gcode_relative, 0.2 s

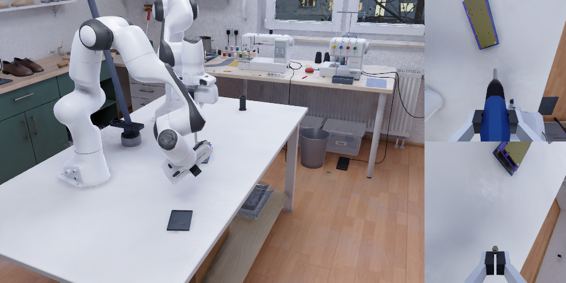R 514 -279 859, -3 67 -74, 56 62 55, 3. L 439 -119 1046, 0 -1 -100, 100 0 0, 28. Camera 1158 -1452 1587, -40 82 -42, 90 42 -2

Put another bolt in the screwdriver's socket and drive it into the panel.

T1 G91 G1 X-11.8 Y31.1 Z4.1 A7.5 B9.2 C-7.0 S5.7
T2 G91 G1 X0.1 Y0.9 Z-0.4 A0.0 B0.0 C0.0 S0.0
